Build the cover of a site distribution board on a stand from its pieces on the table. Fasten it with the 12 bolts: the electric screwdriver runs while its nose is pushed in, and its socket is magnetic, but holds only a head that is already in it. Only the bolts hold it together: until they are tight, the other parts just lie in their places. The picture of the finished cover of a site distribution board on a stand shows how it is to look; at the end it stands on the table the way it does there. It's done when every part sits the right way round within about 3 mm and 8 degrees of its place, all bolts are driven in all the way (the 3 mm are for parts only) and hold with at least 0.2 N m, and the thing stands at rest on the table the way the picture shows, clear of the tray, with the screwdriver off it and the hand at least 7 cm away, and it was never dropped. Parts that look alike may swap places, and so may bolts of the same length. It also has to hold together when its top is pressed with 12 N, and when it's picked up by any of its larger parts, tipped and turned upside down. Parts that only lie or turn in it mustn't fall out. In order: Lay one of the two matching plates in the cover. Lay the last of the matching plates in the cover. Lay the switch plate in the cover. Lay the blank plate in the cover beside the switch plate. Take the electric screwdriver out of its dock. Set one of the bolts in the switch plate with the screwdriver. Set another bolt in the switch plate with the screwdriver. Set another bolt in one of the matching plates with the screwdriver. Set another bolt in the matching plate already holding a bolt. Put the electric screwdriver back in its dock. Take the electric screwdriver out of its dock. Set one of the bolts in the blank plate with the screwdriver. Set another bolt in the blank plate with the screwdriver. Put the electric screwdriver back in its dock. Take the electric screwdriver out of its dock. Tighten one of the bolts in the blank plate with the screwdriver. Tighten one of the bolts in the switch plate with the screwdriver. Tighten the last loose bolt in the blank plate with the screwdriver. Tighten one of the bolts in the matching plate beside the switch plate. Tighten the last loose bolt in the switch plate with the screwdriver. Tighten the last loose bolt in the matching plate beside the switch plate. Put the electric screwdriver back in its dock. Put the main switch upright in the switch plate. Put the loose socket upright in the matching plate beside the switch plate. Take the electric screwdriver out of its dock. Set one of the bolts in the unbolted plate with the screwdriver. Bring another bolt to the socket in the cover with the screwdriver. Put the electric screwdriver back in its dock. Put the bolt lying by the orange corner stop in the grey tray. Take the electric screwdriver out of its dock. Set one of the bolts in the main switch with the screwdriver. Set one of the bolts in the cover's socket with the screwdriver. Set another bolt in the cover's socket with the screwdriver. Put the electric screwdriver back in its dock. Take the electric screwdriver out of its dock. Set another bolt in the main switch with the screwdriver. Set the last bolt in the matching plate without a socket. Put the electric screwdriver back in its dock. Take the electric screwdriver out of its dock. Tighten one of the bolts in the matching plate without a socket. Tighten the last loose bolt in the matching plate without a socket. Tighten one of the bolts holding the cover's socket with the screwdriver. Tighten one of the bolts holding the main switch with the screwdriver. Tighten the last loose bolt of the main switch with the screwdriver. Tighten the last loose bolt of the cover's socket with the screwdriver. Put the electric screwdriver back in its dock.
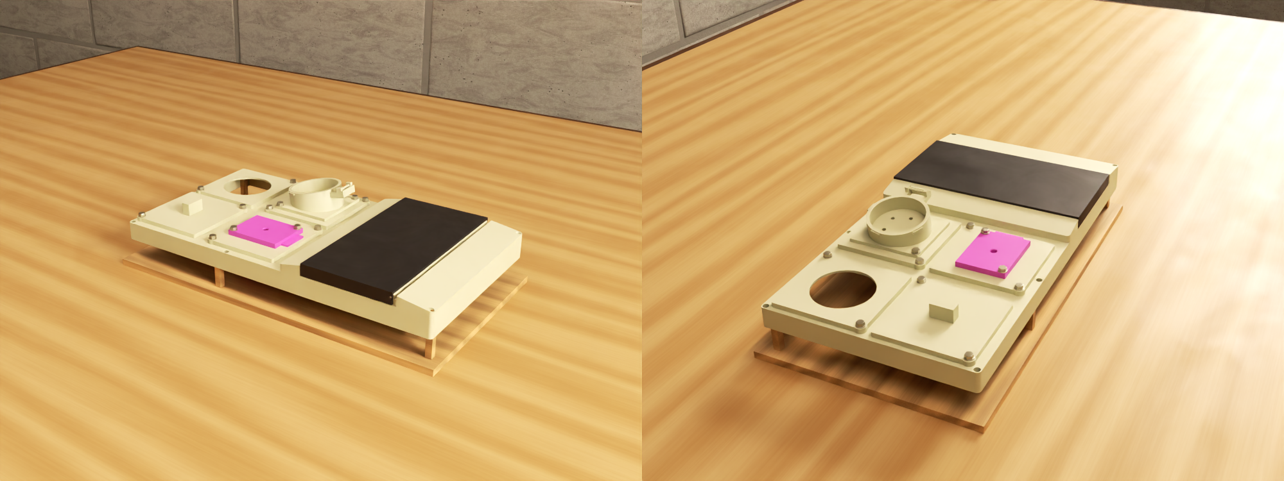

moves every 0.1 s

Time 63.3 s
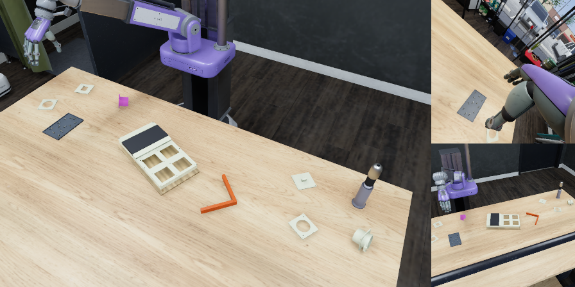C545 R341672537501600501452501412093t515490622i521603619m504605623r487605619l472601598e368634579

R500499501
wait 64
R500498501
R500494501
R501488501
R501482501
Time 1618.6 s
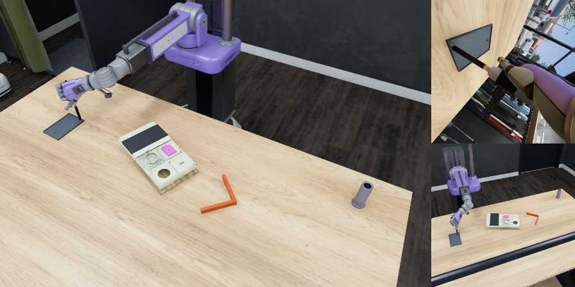C545 R341720547429532562439514422000t565596579i521545587m505537583r489534578l472541573e405696559

R504499501
R503498501
R501497500
hold
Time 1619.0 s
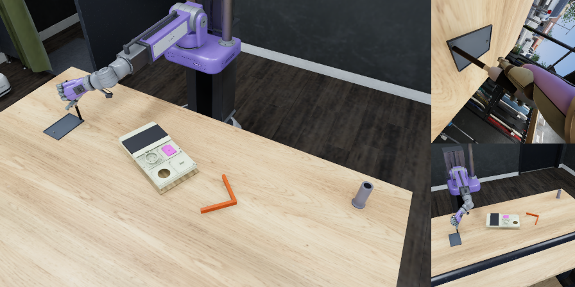C545 R341720547429532562439514422000t565596579i521545588m505537583r489534578l472541573e406696559

R501496501
R501495501
R499495501i500498496
R496497502499499497500
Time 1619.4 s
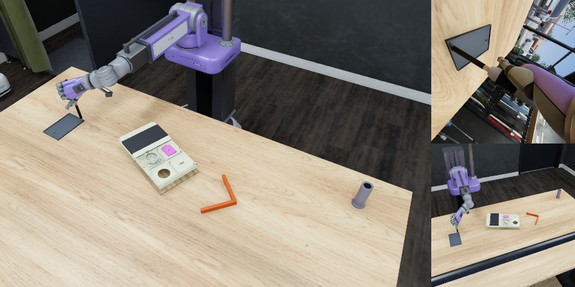C545 R341719547429532562439515422000t565596579i521545587m505537583r489534578l472541573e406694559

R493498503497497494500
R488500504496495491500
R484502505495494488500m500499495
R482504505494493486500
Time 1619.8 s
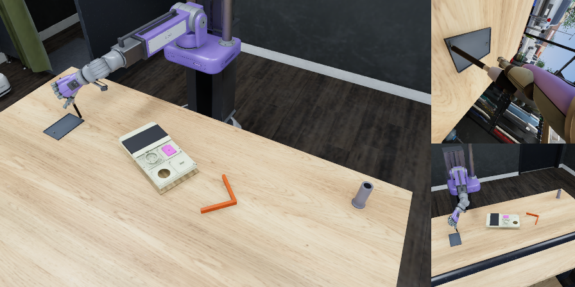C545 R336720548430546555447519417000t565596579i521545587m505537582r489534578l472541573e400690564

R482506505493492486500
R482506505493492486500
R482507504493493486500
R482509503493493486500
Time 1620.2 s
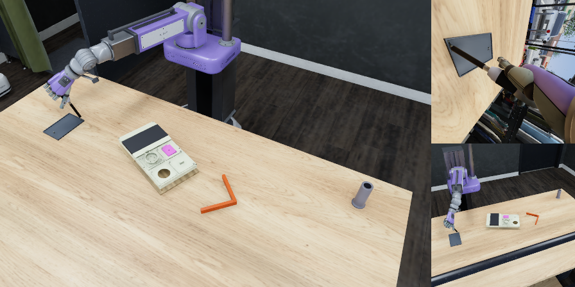C545 R328725548436564542461520410000t565596579i521545587m505537582r489534578l472541573e388686571

R483510501492492486500
R484511500493492486500
R485511500493492485500
R486512500493493485500
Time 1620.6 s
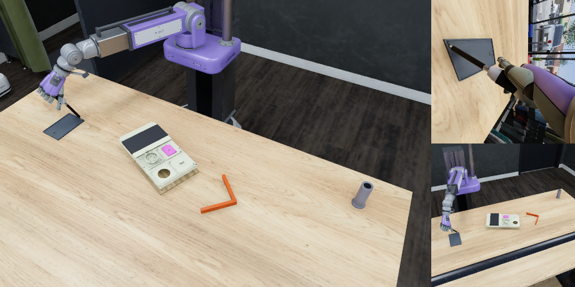C545 R322731548447580528476518405000t565596579i521545587m505537582r489534578l472541573e374685576

R486514499493493486500
R487515498493492486500
R488516498493492485500
R489517498493493485500
